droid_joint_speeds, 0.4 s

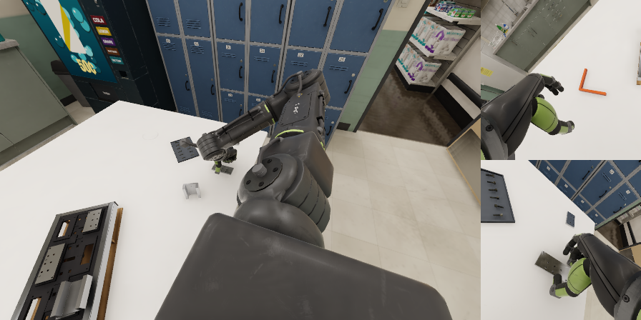R joints 51 94 -84 122 42 -83 131, 286 -520 25, 1 0 -100, 4 -100 0, 28, tips 16 17 106, 16 76 107, 6 44 74, -10 40 66, -21 39 59. L joints 74 71 -52 110 76 -80 26, 484 332 264, 0 0 -100, -99 17 0, 67, tips 15 -6 124, 24 -88 125, 7 -88 125, -10 -41 66, -21 -39 59. Torso joints 367. Base. Head -70 46. Camera 48 -76 577, 24 -65 -72, -94 -34 0

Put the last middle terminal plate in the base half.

[-0.03, -0.23, 0.00, -0.22, -0.02, -0.03, 0.02, 0.72, 0.000, 0.000, 0.000, 0.000, 0.000, 0.000, 0.000, 0.000, 0.000, 0.000, 0.000, 0.000, 0.000, 0.000, 0.000, 0.00, 0.00, 0.00, 0.00, 0.00, 0.00, 0.00, 0.31, 0.000, 0.000, 0.000, 0.000, 0.000, 0.000, 0.000, 0.000, 0.000, 0.000, 0.000, 0.000, 0.000, 0.000, 0.000, 0.000, 0.000, 0.000, 0.000, 0.00, 0.00]
